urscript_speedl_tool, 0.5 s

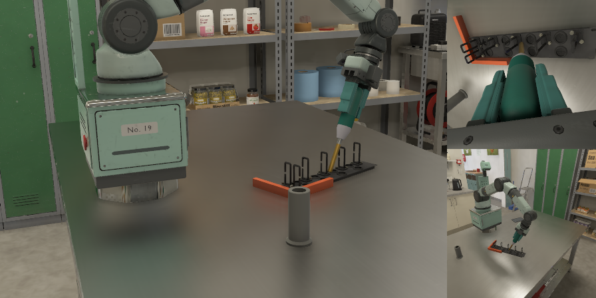R 297 295 1419, -35 90 -28, 68 44 58, 36. Camera 449, -1 26 97, 100 3 0

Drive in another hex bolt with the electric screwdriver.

speedl(in_tool([0.004, -0.104, -0.097, -0.41, -0.01, 0.00]), a=5)
rq_move(184)
